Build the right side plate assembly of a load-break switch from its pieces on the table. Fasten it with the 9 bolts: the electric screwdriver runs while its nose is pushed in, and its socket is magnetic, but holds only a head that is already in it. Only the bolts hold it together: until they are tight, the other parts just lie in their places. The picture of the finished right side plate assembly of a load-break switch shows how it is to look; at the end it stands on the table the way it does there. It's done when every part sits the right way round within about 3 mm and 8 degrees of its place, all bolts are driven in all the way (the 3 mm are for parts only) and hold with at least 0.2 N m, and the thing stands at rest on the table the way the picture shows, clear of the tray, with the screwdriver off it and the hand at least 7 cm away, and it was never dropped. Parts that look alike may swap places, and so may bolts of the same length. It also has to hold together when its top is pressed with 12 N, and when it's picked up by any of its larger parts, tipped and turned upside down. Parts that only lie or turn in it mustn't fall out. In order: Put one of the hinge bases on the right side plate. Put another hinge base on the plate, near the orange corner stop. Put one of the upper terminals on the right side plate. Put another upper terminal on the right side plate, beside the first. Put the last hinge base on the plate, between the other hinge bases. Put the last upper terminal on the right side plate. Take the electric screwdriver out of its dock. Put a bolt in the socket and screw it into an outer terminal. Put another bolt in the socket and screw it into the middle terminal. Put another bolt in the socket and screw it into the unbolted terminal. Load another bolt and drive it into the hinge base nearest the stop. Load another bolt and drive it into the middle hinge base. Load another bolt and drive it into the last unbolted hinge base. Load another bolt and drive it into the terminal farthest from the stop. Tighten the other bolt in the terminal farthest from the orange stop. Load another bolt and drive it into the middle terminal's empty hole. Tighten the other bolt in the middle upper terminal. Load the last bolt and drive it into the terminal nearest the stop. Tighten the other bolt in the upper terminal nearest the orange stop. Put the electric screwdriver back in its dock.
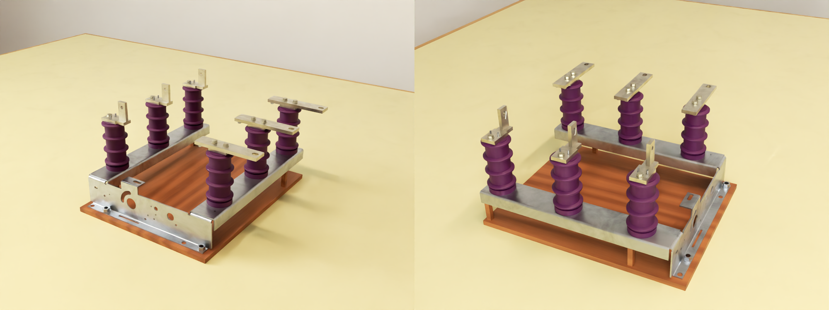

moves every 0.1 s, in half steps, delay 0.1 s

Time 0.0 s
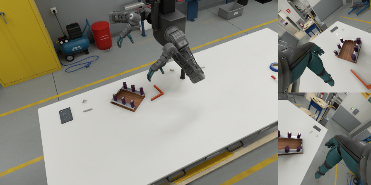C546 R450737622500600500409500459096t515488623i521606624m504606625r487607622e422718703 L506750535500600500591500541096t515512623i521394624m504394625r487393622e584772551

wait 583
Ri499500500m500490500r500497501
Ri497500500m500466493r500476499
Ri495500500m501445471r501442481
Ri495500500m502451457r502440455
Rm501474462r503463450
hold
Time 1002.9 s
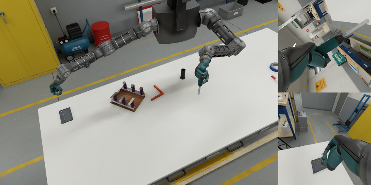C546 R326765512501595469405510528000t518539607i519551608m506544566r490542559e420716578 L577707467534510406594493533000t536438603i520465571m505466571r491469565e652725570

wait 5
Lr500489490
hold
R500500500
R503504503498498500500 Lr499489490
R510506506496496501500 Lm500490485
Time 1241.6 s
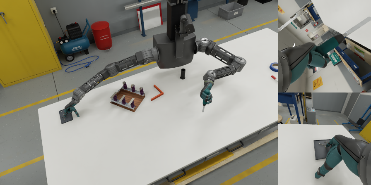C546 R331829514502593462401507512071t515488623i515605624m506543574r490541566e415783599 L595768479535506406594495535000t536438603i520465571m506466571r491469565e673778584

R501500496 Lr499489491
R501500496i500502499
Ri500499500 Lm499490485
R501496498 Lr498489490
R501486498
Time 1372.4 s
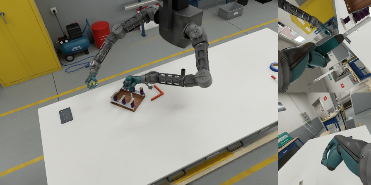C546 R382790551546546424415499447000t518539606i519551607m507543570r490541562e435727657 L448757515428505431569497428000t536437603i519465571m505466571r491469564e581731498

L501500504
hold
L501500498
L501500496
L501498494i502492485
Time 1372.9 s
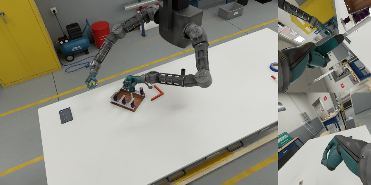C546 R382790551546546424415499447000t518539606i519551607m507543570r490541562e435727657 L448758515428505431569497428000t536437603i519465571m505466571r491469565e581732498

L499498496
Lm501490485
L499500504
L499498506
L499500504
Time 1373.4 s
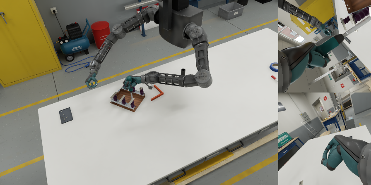C546 R382790551546546424415499447000t518539606i519551607m507543570r490541562e435727657 L448758515428505431569497428000t536437603i520465571m506466571r491469565e581732498

L498500499
L499500496
L501498494m500490485
hold
L502500500
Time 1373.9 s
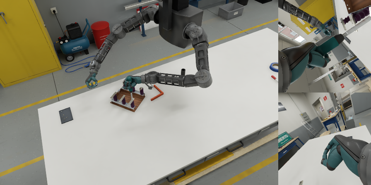C546 R382790551546546424415499447000t518539606i519551607m507543570r490541562e435727657 L448758515428505431569497428000t536437603i520465571m506466571r491469565e581732498

hold
L501498504
Lm499489485
L498500500
hold
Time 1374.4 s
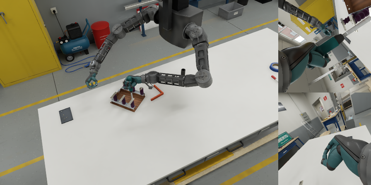C546 R382790551546546424415499447000t518539606i519551607m507543570r490541562e435727657 L449758516428505431569497428000t536437603i520465571m505466571r491469565e581732498

hold
hold
hold
hold
L500500500
hold
Lm500489485
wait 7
Lm501489485
hold
hold
hold
hold
hold
hold
Lm500490485
hold
hold
hold
Lm499489485
hold
hold
hold
Lr499490490
Li501491485
hold
Lm500489485
hold
hold
hold
hold
hold
Lm501489485
Li502491485
hold
hold
hold
hold
hold
Lm500489485
hold
Lr499489491
hold
hold
hold
Lm499489485
hold
hold
hold
hold
hold
hold
Lm500489485
L500502500
L500504498
L500508500
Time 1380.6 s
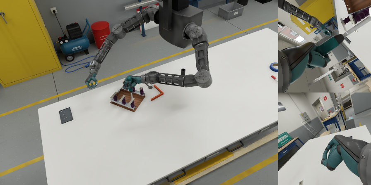C546 R382790551546546424415499447000t518539606i519551607m507543570r490541562e435727657 L448758515428505431569497428000t536437603i520465571m505466571r491469565e581732498

L500498500
Lm501489485
hold
hold
hold
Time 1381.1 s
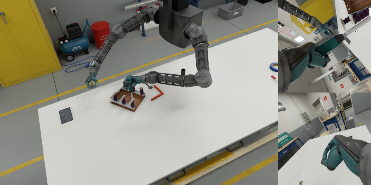C546 R382790551546546424415499447000t518539606i519551607m507543570r490541562e435727657 L448758515428506431569497428000t536437603i520465571m506466571r491469565e581732498

hold
hold
hold
Lm500489485
hold
hold
hold
hold
Lm499489485
hold
Lr500490490
hold
hold
hold
hold
hold
Lm500489485
hold
Lr499489491
hold
hold
L500500500
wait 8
Lm501489485
hold
hold
Lr498490490
hold
Lm500489485
hold
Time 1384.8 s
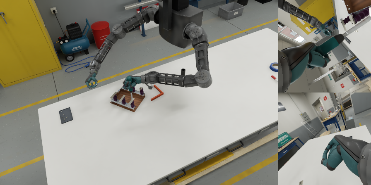C546 R382790551546546424415499447000t518539606i519551607m507543570r490541562e435727657 L448758516428505431569497428000t536437603i520465571m506466571r490469564e581732498

hold
hold
Lr499489491
Lm499489485
hold
hold
Lr500489491
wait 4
Lm500489485
hold
hold
Lr499490490
hold
L500496500
hold
L500496500
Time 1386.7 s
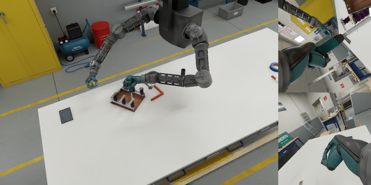C546 R382790551546546424415499447000t518539606i519551607m507543570r490541562e435727657 L448758516428505431569497428000t536437603i520465571m505466571r491469564e581732498

hold
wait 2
L500500500m501489485
L500502502
hold
L501498498
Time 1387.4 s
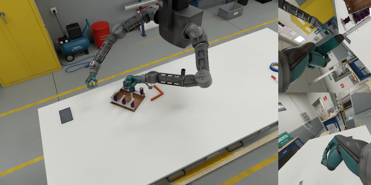C546 R382790551546546424415499447000t518539606i519551607m507543570r490541562e435727657 L448758516428505431569497428000t536437603i520465571m506466571r491469564e581732498

L501498496r499489491
L499498494m500489485
L496500499
L497498503
hold
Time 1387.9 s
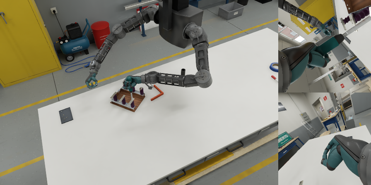C546 R382790551546546424415499447000t518539606i519551607m507543570r490541562e435727657 L448758515428505431569497428000t536437603i520465571m506466571r491469565e581732498

L500500502m499489485
L504500499
hold
hold
L500500498
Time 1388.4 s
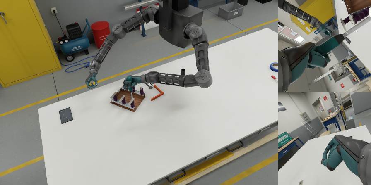C546 R382790551546546424415499447000t518539606i519551607m507543570r490541562e435727657 L449758516428505431569497428000t536437603i520465571m505466571r491469565e581732498

L496500499
L494498501
L496498501r498490491
L500500498
L503500495m500489485
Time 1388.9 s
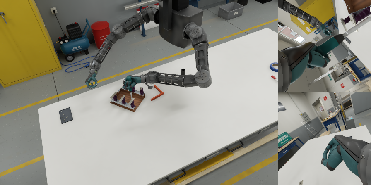C546 R382790552546546424415499447000t518539606i519551607m507543570r490541562e435727657 L448758516428505431569497428000t536437603i520465571m505466571r490469565e581732498

L505498497
L504498501
L501500504r500489491
L497500503
L496498501
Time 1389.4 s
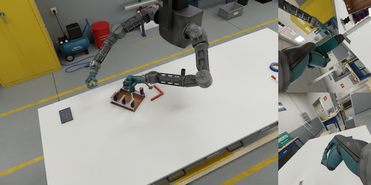C546 R382790551546546424415499447000t518539606i519551607m507543570r490541562e435727657 L449758516428505431569497428000t536437603i520465571m505466571r491469565e581732498

hold
L500500498
Lr499490490
Lm501489485
hold
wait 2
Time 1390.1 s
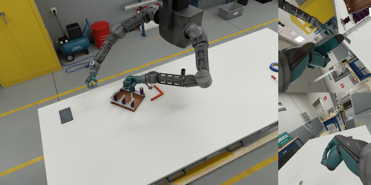C546 R382790551546546424415499447000t518539606i519551607m507543570r490541562e435727657 L448758516428505431569497428000t536437603i520465571m505466571r491469564e581732498

hold
Lm500489485
hold
hold
hold
hold
Lm499489485
Lr499489491
hold
hold
hold
hold
hold
hold
hold
Lm500489485
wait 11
Lm501489485
hold
hold
hold
hold
Lm500489485
hold
hold
hold
hold
Lm499489485
hold
hold
hold
hold
Lr499490490
hold
hold
Lm500489485
hold
hold
hold
hold
hold
hold
hold
Lr499489491
hold
hold
hold
hold
Lm501489485
L500500500
hold
L500502498
L500504498
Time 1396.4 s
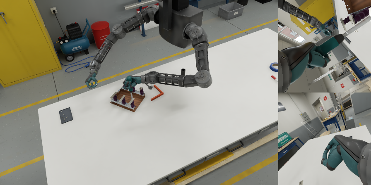C546 R382790551546546424415499447000t518539606i519551607m507543570r490541562e435727657 L448758516428505431569497428000t536437603i520465571m506466571r491469565e581732498

L500504498m500489485
L500502500
L498502500
hold
L500502500
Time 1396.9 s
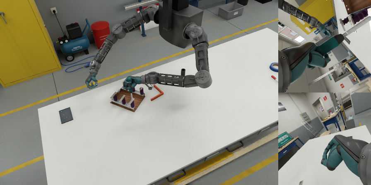C546 R382790551546546424415499447000t518539606i519551607m507543570r490541562e435727657 L448759515428505431569497428000t536437603i520465571m506466571r491469565e581733499

Lm499489485
hold
L500502500
hold
L500498500
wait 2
Lm500489485
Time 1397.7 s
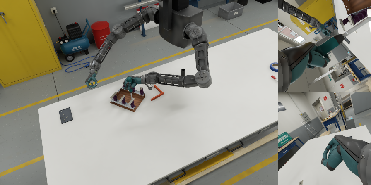C546 R382790551546546424415499447000t518539606i519551607m507543570r490541562e435727657 L448759516428505431569497428000t536437603i520465571m505466571r491469565e581733499

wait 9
Lm501489485
hold
Lr500490490
hold
hold
Lm500489485
hold
hold
hold
Lr499489491
Lm499489485
hold
hold
hold
hold
hold
hold
Lr498490490
hold
hold
Lm500489485
hold
hold
Lr500489491
hold
hold
hold
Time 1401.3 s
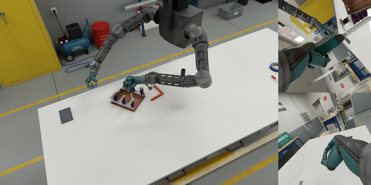C546 R382790551546546424415499447000t518539606i519551607m507543570r490541562e435727657 L448759516428505431569497428000t536437603i520465571m505466571r490469565e581733499

hold
hold
hold
hold
hold
Lm501489485
hold
hold
hold
Lr499490491
Lm500489485
hold
hold
hold
Lm499489485
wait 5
Lr498490491
hold
L500500498
Lm500489485
L500500498
Lr500490491
L501500498
L502500500
L500500502
L497500503
hold
L496500499
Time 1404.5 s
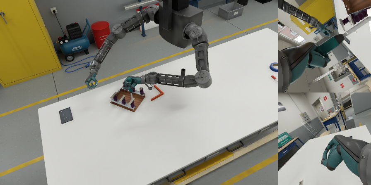C546 R382790551546546424415499447000t518539606i519551607m507543570r490541562e435727657 L448759516428505431569498428000t536437603i520465571m505466571r491469565e581733499

L497500497m501489485
L501500496
L505500495
L506500499
L505500503
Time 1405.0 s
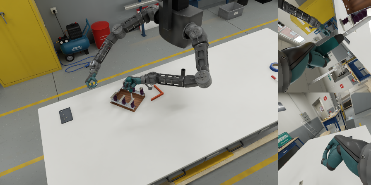C546 R382790552546546424415499447000t518539606i519551607m507543570r490541562e435727657 L448759515428506431569498428000t536437603i520465571m506466571r491469565e581733499

L501500504m500489485
L497500505
L495500503
L494500501
hold
